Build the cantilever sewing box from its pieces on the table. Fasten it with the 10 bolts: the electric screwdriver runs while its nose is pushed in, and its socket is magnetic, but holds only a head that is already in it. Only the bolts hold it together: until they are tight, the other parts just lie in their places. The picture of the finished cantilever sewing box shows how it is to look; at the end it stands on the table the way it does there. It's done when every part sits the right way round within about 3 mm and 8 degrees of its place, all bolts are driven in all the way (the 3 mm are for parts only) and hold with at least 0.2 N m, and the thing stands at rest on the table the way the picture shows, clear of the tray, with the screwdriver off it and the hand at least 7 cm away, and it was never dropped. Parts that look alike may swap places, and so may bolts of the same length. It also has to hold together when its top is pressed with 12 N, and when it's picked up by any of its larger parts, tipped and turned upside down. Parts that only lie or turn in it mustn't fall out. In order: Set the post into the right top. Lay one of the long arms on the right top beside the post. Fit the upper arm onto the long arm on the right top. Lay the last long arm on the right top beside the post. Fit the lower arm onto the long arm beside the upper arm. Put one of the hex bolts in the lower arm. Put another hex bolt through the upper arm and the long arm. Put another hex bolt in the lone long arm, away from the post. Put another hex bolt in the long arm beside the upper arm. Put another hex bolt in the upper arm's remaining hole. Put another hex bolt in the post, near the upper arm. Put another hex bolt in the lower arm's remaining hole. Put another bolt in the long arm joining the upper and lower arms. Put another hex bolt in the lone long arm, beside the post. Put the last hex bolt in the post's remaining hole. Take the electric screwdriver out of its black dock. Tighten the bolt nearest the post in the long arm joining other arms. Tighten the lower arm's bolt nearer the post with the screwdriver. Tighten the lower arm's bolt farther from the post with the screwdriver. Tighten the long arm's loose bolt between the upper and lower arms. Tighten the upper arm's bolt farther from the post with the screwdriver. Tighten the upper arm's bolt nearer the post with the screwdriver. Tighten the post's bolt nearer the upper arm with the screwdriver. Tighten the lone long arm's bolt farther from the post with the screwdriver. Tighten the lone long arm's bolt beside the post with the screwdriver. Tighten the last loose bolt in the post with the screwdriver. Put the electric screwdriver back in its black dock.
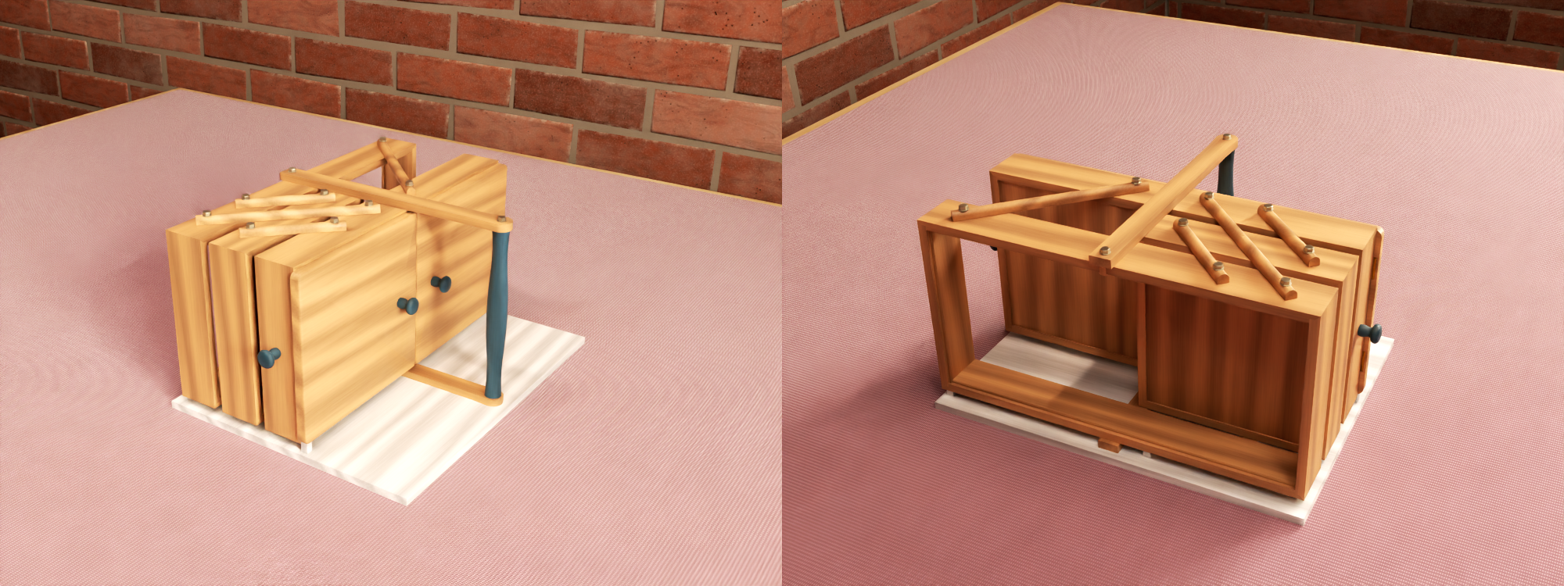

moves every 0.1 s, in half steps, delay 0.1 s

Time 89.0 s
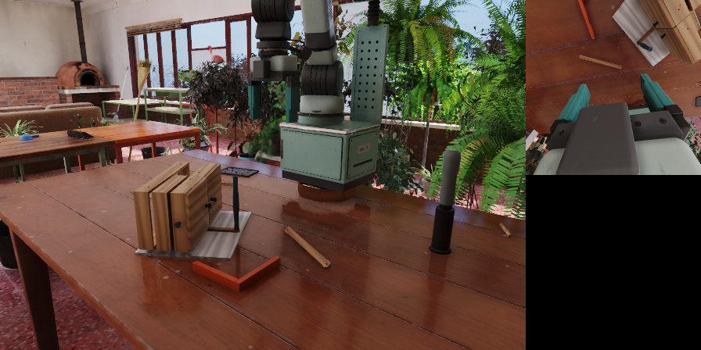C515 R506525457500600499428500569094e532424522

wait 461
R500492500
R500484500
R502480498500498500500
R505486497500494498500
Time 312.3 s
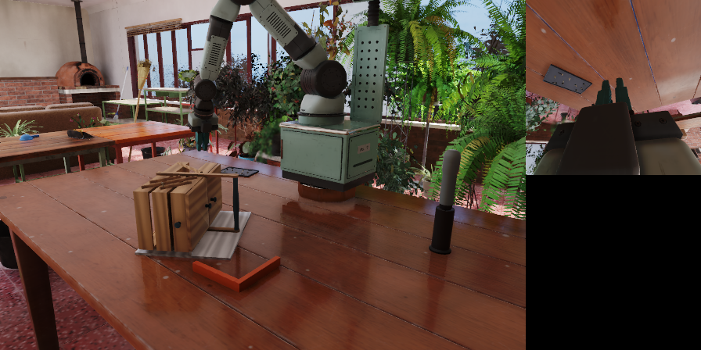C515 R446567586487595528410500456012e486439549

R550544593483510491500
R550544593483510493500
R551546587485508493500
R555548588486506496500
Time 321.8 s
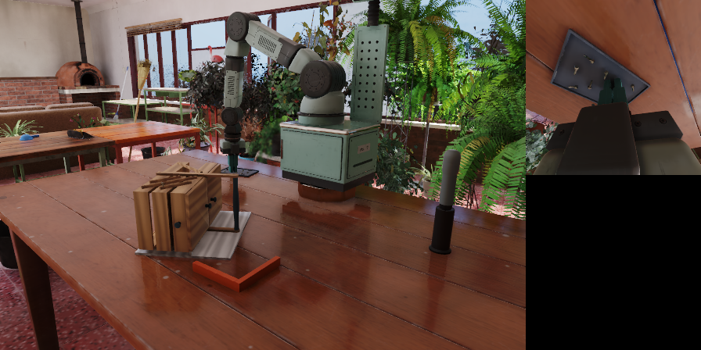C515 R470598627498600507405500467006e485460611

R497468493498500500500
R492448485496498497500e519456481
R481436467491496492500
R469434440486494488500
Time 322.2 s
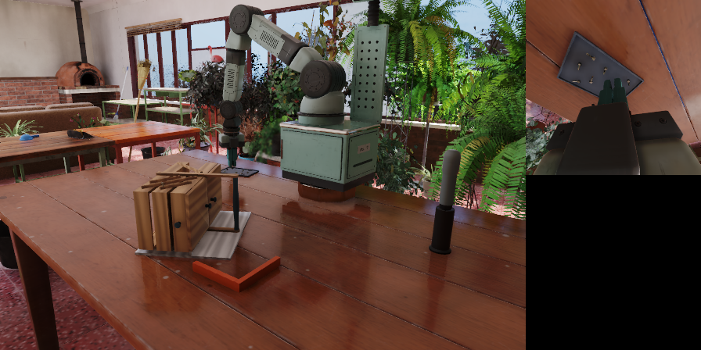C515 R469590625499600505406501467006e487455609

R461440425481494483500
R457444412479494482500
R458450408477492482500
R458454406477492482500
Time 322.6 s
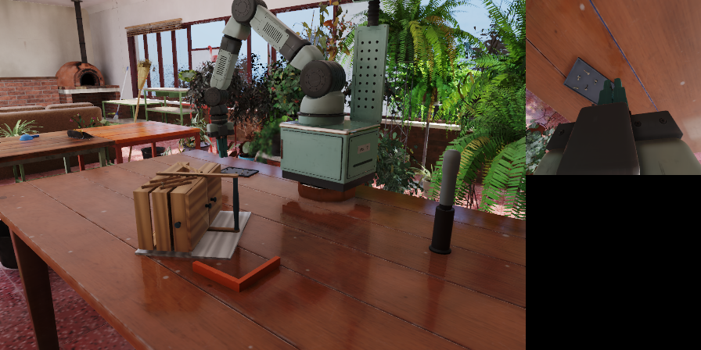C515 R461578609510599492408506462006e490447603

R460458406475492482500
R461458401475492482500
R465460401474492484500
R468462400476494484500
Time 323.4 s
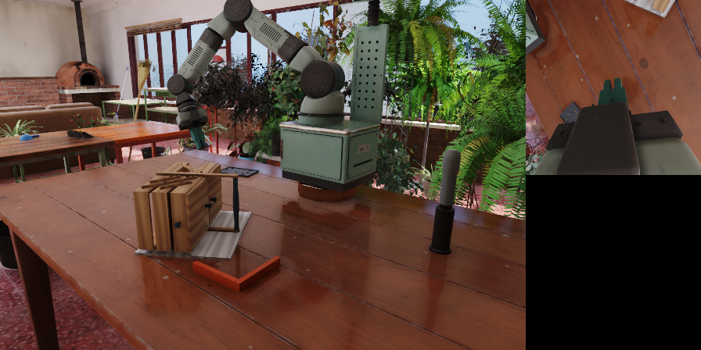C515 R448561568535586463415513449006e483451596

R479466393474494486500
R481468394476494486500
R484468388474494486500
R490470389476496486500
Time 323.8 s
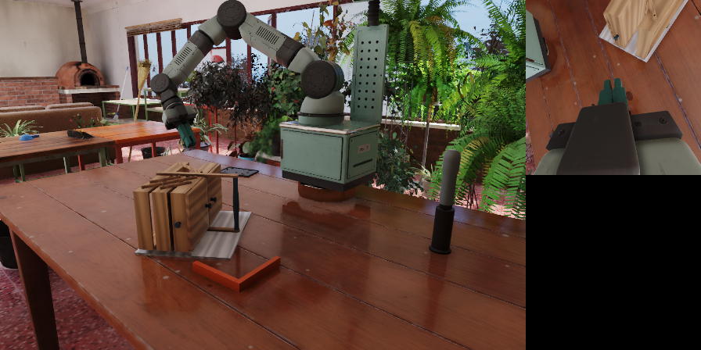C515 R443554546546574451419512443006e476456592

R493470392476496488500
R496472390476496488500
R497476392476498488500
R500476389476498488500
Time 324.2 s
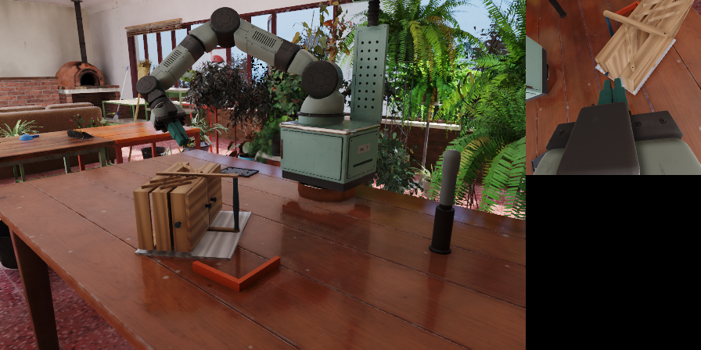C515 R442548523554560441422509439006e470463586

R502478387476498488500
R505480391476498488500
R510484390475498490500
R511486392475498490500
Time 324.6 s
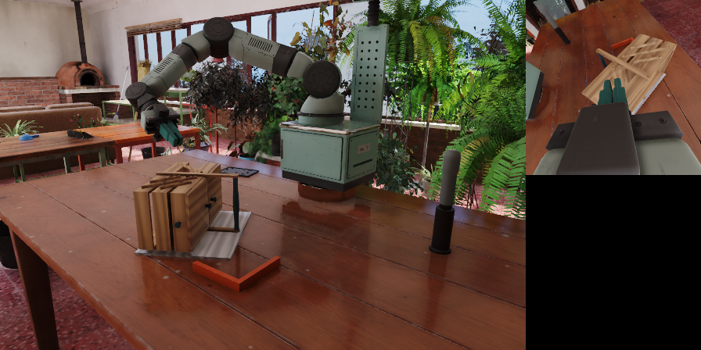C515 R443544500559544433424505436006e465472579

R513492395477498490500
R517502397477498490500e480550450
R516516415481500491500
R514532437487500494500
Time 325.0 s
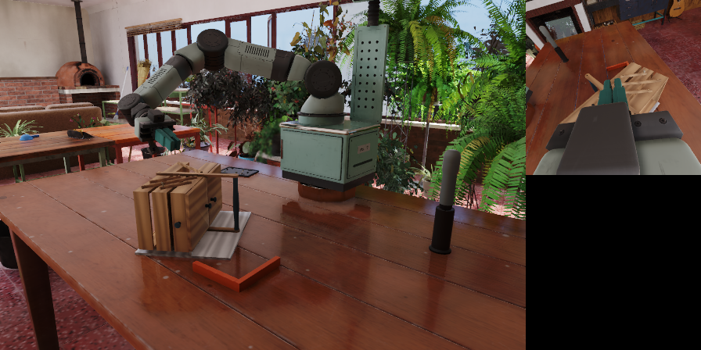C515 R446543479563529428425500434006e460482569

R508540463492502497500
R503540484
R501532496
R500524502
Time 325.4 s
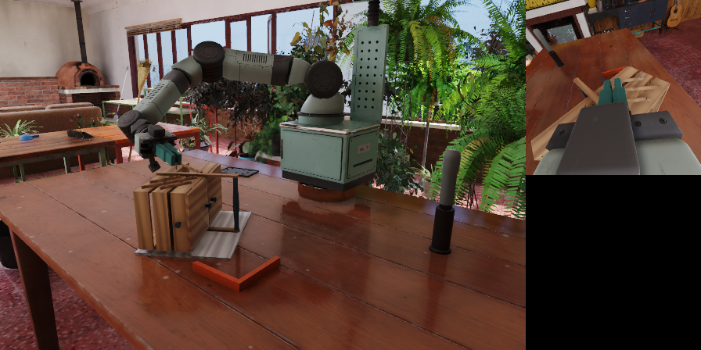C515 R448551472564524427425499434006e458491564

R500514500
hold
hold
hold
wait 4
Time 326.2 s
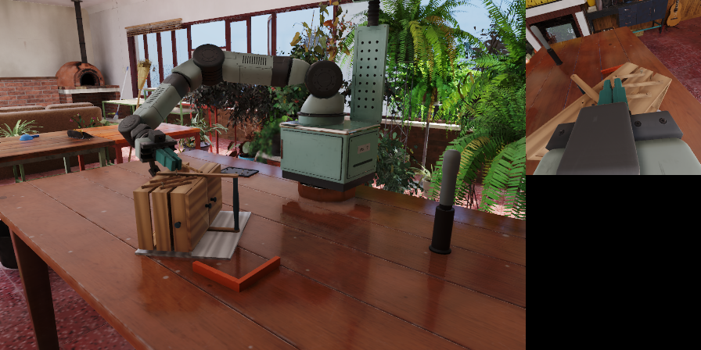C515 R448553472563524427425499434006e458493563

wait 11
R500502502
R500504502
hold
hold
R500502500
R500504500
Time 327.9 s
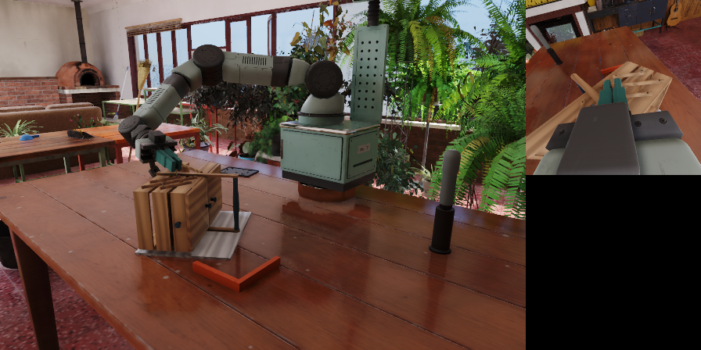C515 R448554473564524427425499434006e458494564

R500506500
hold
hold
hold
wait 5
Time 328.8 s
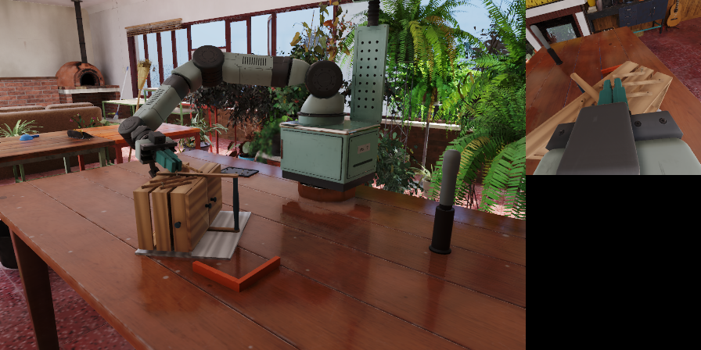C515 R448554473564524427425499434006e458494563

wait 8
R500502500
R500500500
R500498500
hold
hold
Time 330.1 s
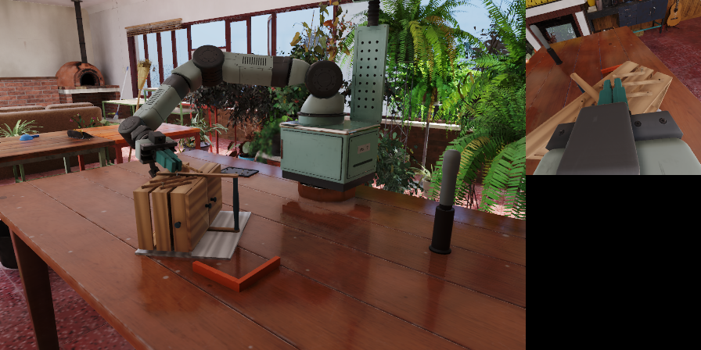C515 R448554473564524427425499434006e458494563

R500502500
R500504500
hold
hold
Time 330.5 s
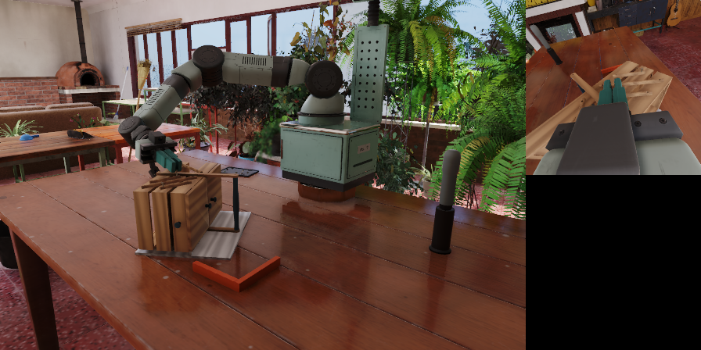C515 R448554473564524427425499434006e458494563

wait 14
R500500500
R500496500
R500494500
hold
hold
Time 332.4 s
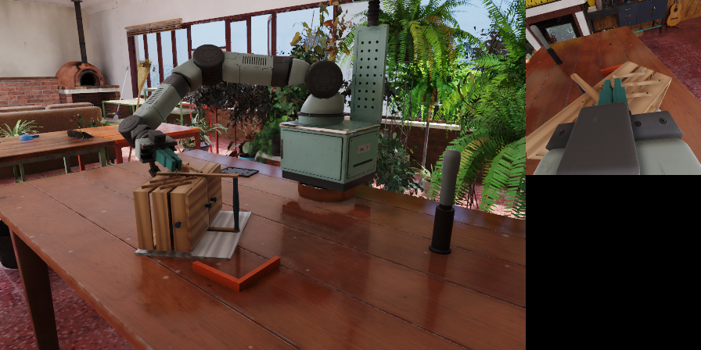C515 R448553473563524427425499434006e458493564

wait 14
R500498500
R500488500
R500478500
R500468500505500505500
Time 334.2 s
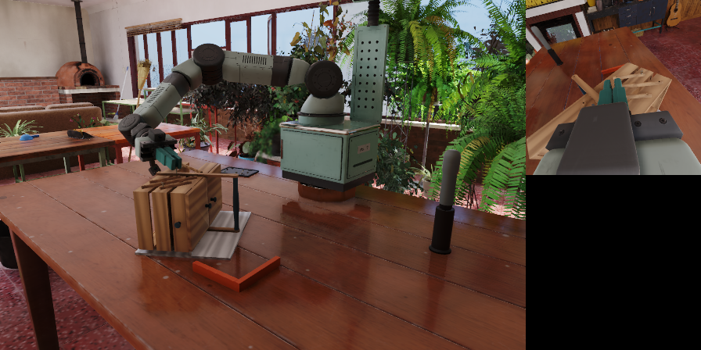C515 R448552473563524427425499434006e458493564

R498464500511500510500
R498464502516500515500
R500470502521500518500
R497474504527500521500
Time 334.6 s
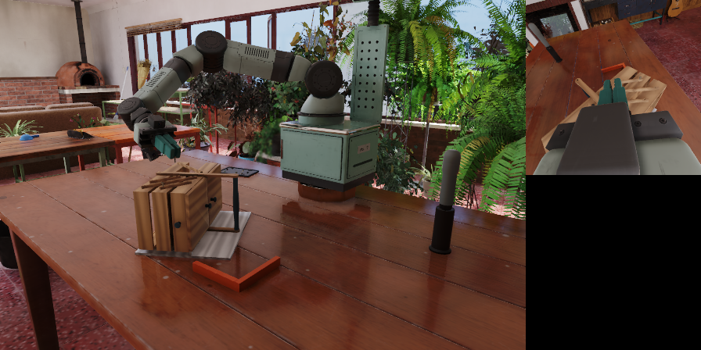C515 R448545473561535429425499434006e460483564

R497480504527500523500
R497482504523500520500
R497486504519500517500
R498490502516500513500
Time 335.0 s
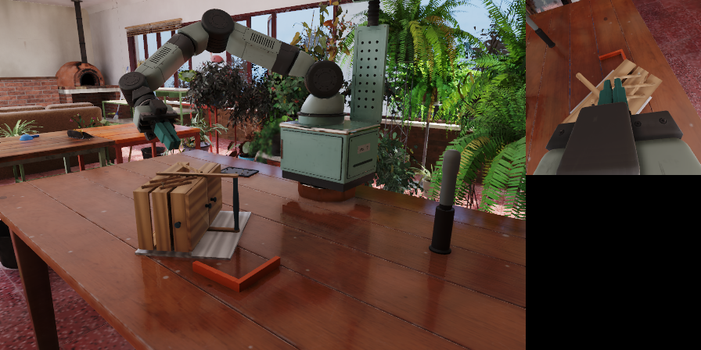C515 R447541474554555437425499434006e465468560

R500492500513498510500
R500492500
R500494500504500503500
hold
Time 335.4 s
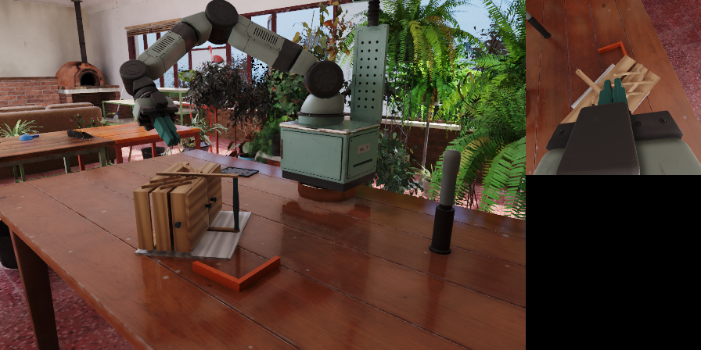C515 R447539474551563441425499434006e468462557

hold
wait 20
R500498500
R500498500498500498500
R500500500493500495500
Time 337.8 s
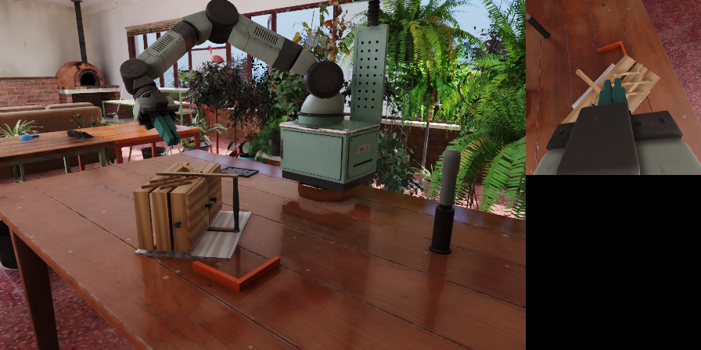C515 R447539474551563441425499434006e468462557

R502506498487500490500
R502512498481500483500
R502518498475500478500
R500524498472500475500
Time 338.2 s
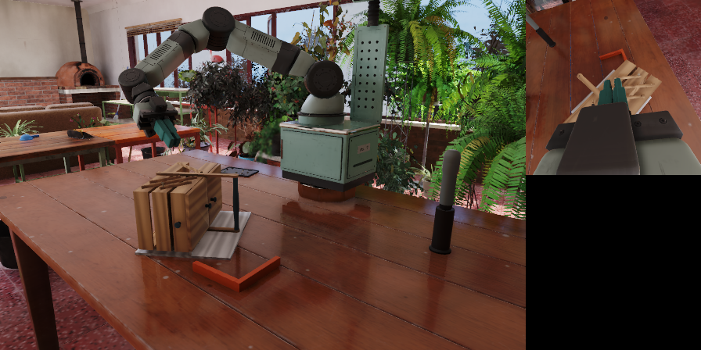C515 R447540473556552436425499434006e465467560

R503524496471500477500
R503526496475500478500
R503528496479502480500
R500532498486500488500
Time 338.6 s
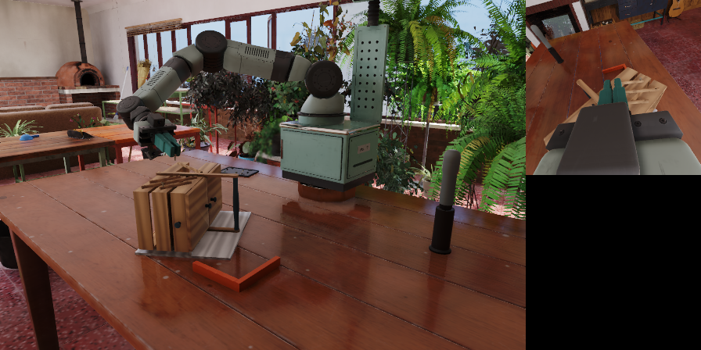C515 R448545473562532429425499434006e460483564

R500534500491500492500
R502532500
R500522500
R500514500
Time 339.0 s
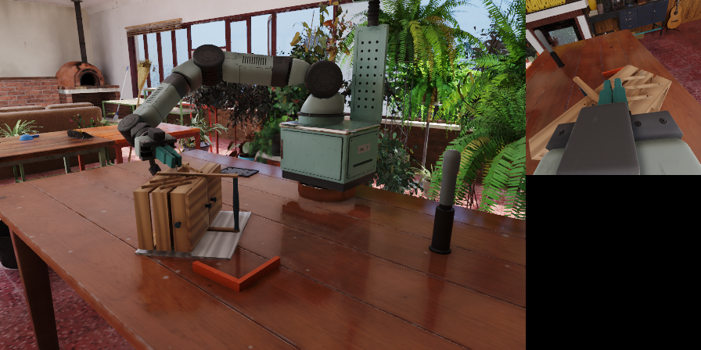C515 R448551473564522427425500434006e458493564

hold
hold
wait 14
R498502500
R498504500
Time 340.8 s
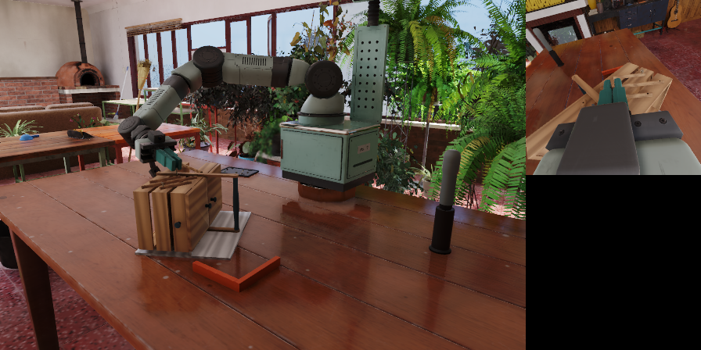C515 R448553473564522427425500434006e458495564

R500506500
R500506500
R500506500
hold
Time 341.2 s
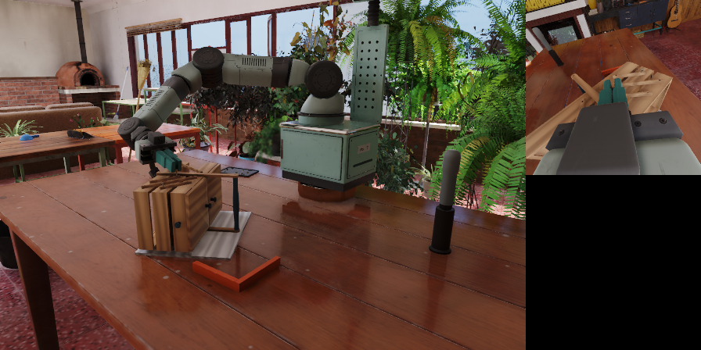C515 R448554473564522427425500434006e458495564

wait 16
R500500498
R502498498
hold
hold
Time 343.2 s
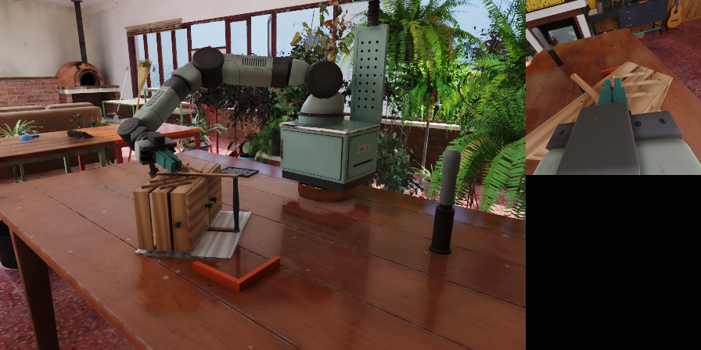C515 R448554472564522427425500434006e458495563

R498502500
R498504500
R500504500
hold
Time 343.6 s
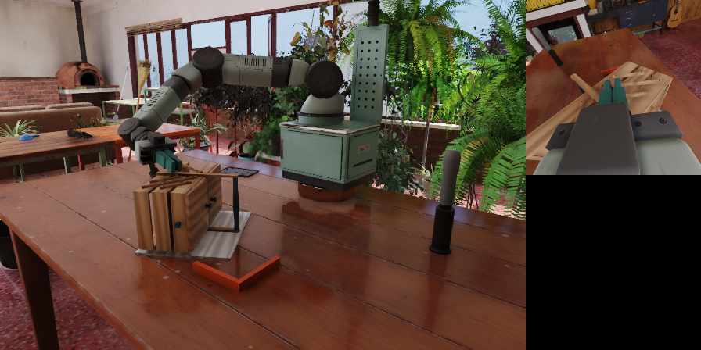C515 R448554472564522427425500434006e458496563

hold
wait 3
R500502500
R500506502
R500508502
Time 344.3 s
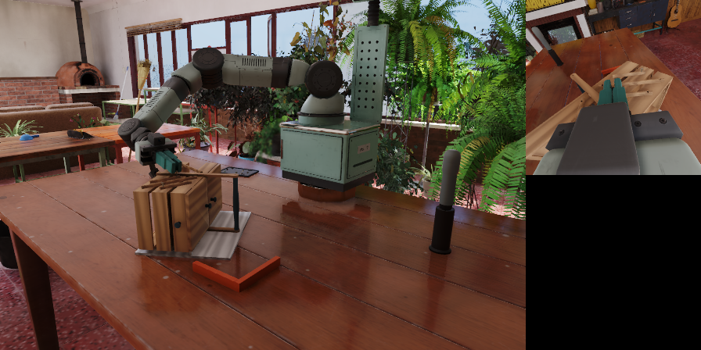C515 R448555472564522427425500434006e458496563

R500506500
hold
hold
hold
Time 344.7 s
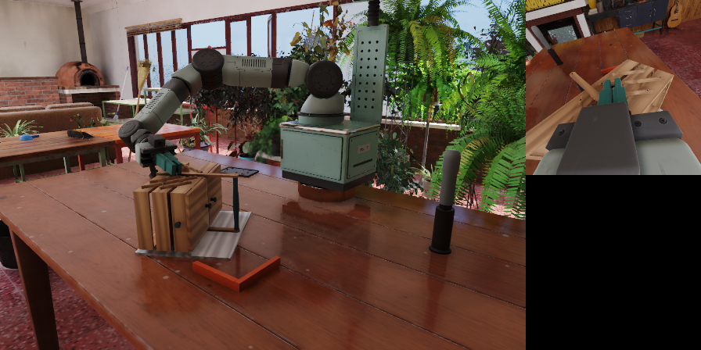C515 R448556472564522427425500434006e458497563

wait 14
R500500500500500500514
R500500500500500500506
hold
hold
hold
hold
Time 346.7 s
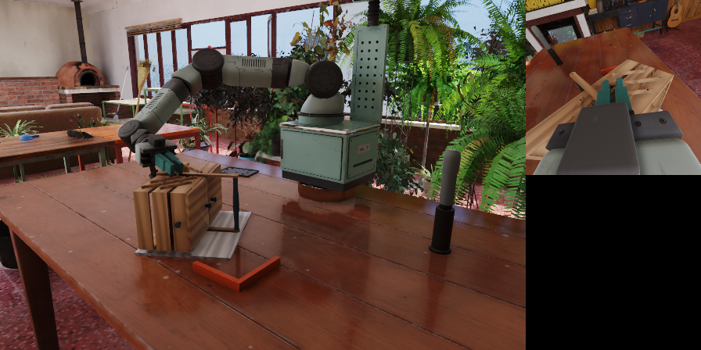C515 R448556472564522427425500434012e458497563

hold
hold
hold
hold
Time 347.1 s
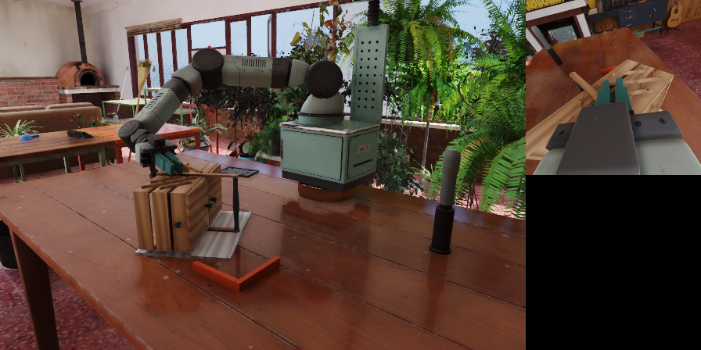C515 R448556472564522427425500434012e458497563

hold
hold
hold
hold
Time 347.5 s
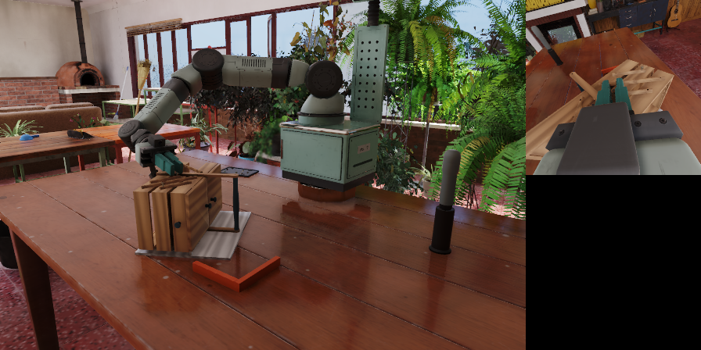C515 R448556472564522427425500434012e458497563

hold
hold
hold
hold
